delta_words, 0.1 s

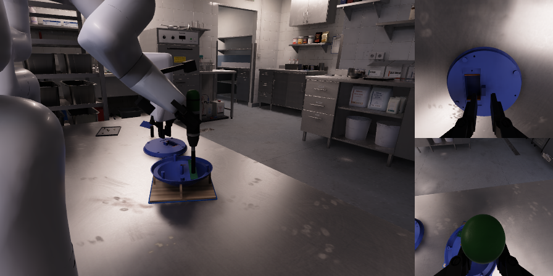R -47 139 605, 65 70 30, 42 0 -91, 33. L -160 263 922, -1 100 6, -68 4 -73, 22. Camera 343, 0 30 95, 100 -1 0

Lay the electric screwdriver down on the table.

R right 1 up 15 away 1 tipaway 0 close 32 L right 0 open 1
